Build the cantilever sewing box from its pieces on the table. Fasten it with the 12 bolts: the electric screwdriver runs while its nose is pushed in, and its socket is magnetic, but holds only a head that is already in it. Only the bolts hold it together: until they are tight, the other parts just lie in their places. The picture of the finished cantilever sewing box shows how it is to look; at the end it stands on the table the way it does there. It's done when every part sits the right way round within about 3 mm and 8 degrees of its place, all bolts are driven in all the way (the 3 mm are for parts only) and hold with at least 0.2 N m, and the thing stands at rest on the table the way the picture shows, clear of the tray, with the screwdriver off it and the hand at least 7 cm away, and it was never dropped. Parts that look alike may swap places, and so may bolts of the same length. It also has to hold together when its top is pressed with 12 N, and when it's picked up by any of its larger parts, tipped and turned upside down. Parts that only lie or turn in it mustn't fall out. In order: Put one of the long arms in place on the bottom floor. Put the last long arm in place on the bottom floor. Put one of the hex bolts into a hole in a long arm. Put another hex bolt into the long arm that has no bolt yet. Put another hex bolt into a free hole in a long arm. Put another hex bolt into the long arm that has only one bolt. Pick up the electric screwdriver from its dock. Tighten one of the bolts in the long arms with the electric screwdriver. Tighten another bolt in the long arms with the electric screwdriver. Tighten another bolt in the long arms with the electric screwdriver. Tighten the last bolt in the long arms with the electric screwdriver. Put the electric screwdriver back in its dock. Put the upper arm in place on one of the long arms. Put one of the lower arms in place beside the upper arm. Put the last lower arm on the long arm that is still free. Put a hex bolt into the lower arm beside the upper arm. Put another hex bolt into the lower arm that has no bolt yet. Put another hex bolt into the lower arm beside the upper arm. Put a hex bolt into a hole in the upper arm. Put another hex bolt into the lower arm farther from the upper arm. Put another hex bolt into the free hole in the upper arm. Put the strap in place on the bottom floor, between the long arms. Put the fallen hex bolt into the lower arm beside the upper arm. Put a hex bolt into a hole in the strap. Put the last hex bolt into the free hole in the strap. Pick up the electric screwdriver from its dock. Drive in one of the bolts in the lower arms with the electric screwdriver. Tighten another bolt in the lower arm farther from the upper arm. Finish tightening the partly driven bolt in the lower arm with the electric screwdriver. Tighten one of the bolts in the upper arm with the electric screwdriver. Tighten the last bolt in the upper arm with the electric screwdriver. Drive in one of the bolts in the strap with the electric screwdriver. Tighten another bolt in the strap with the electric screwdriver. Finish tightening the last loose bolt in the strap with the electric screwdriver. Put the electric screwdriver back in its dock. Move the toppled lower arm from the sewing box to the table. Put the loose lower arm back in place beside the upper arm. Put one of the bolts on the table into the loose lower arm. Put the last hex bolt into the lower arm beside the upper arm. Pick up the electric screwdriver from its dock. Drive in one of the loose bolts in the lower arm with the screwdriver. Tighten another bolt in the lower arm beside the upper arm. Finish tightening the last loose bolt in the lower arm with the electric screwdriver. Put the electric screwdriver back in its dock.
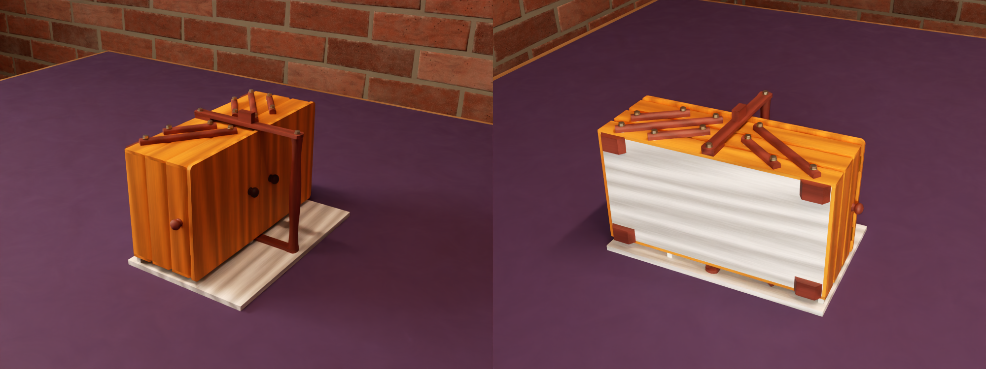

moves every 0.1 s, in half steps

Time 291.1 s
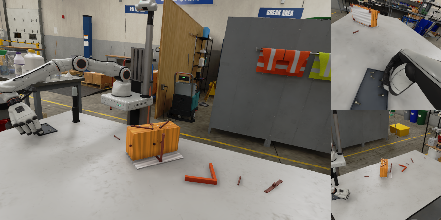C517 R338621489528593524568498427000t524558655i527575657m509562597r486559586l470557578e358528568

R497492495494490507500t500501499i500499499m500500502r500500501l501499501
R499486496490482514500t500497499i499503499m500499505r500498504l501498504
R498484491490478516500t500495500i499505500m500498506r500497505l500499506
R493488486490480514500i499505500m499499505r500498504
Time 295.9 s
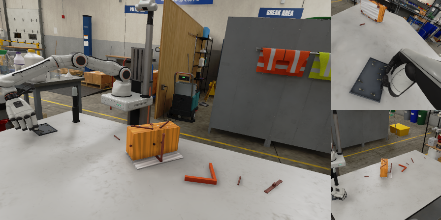C517 R327619494515597519575501433000t524552655i526581657m509562605r486557594l470555585e357523571

hold
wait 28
Rt500503500i500497500
R501494502501514496500t500505500i501494500
R499488502502528492500t500505500
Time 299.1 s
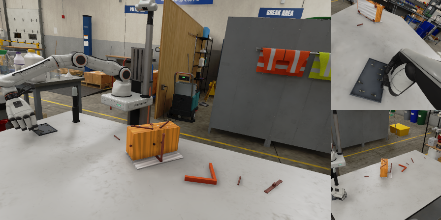C517 R327619494518597519570501428000t524556655i526578657m509562605r486557594l470555585e356523571

R499486504500534492500t500504500i501494499
R501490504498536491500t500501499i500498499m500500499r500500499l500500499
R503490505498536491500t500502498i500497498m500500496r500501497l500501497
R503490505498536491500m500499495r500500496l501500496
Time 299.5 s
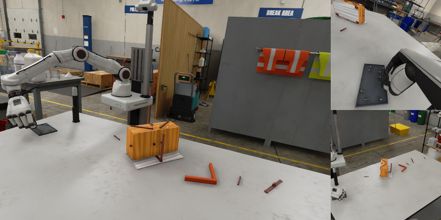C517 R328616494529595512548496412000t524557654i526575657m509562603r486557592l469556583e356514576

R502490507496536493500t500502499m500500495r500500496l501501496
R502492507496536493500m500500496r499500496l501501497
R504492509495536495500m500501497r499501497l500501497
R506492508495536497500r499501498
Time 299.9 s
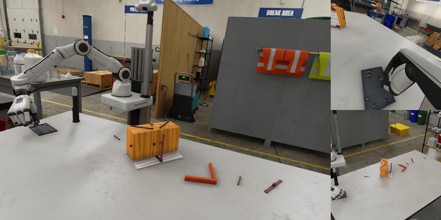C517 R328615494536593500521492403000t524557654i526575656m509562598r486558587l470557579e358503581

R509494506494536498500m500500499r500501498
R511496507494536500500m500500499r500501499
R510496509496536501500
R510496509498536501500
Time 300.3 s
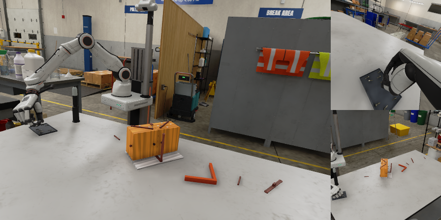C517 R330614495535593486493488401000t524557654i526575656m509562597r486558586l470557578e363492587

R509500506499536504500
R509502506501536504500
R509502506504536501500
R509502506504536499500
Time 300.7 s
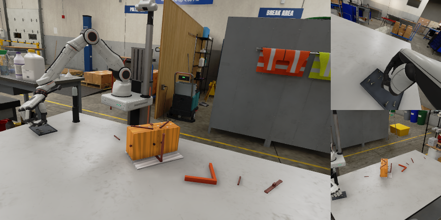C517 R331615496529593479466489407000t524557654i526575656m509562597r486558586l470557578e369485589

R507504506507536498500
R505506503507534498500
R506506500505534495500
R506508500506534493500
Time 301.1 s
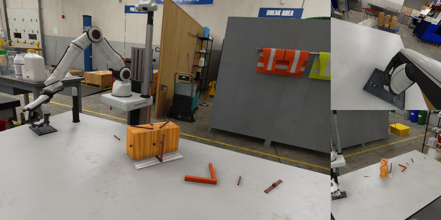C517 R332617496527593475441495419000t524557654i526575656m509562597r486558586l470557578e375481590

R504514499504526493500
R502520499501514496500
R501516498501506498500
hold
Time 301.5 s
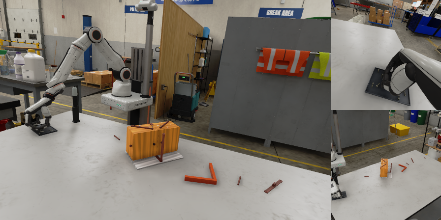C517 R332620496527593474433498425000t524557654i526575656m509562597r486558586l470557578e376482588

hold
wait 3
R499500502
R499504502
hold
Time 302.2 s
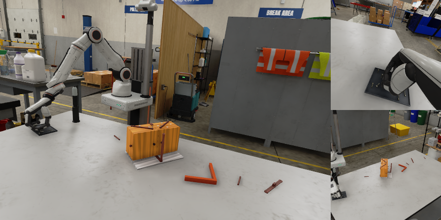C517 R332621496527593474434498425000t524557654i526575656m509562597r486558586l470557578e375482587

R499500504
R497498505
R494498507
R494498507
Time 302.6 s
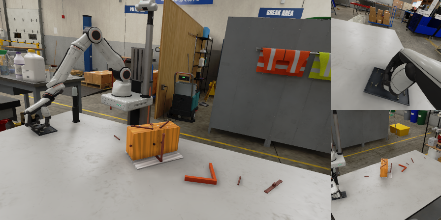C517 R331621497527593474434498425000t524557654i526575656m509562597r486558586l470557578e375482588

R494498509
R494498509
R494498507
R494500507
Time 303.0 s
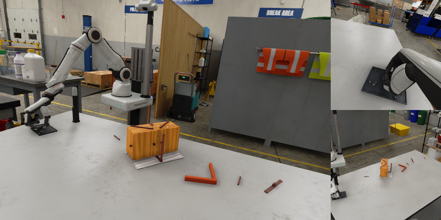C517 R330621498527593474434498425000t524557654i526575656m509562597r486558586l470557578e374482588

R494498507
R491488510t500501500i500499500m500500501r500500501l501500501
R488478513t500498500i500502500m500500503r500500503l500500502
R483478516t500496500i499505500r500498505
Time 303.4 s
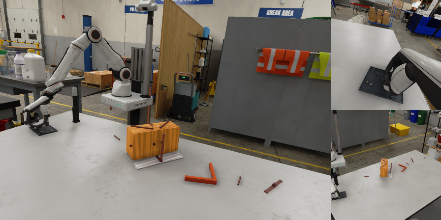C517 R328619500527593474434498425000t524557654i526576657m509562598r486558587l470557579e374481590

R481484518t500496500m499500503r500498505l500499502
R486492515m499500503r500499504l500500502
Rm499500503l500500502
Ri500501500m500500503r500501502l501500502
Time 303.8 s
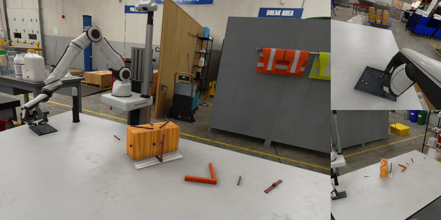C517 R325617503527593474434498425000t524553654i526580657m509562602r486557593l469557582e373480592

Rm500500503l501500502
hold
Rl500499502
Rm500500501
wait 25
R502494499499494502500
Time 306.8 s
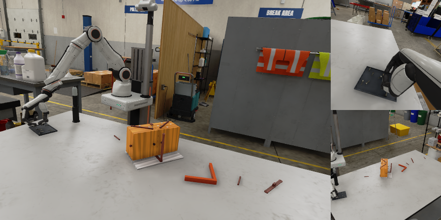C517 R325617502527593474434498425000t524553654i526581657m509562605r486557594l469555585e373480592

R501486496499482504500
R502482492498472506500
R503484490497466505500
R505488489497466503500
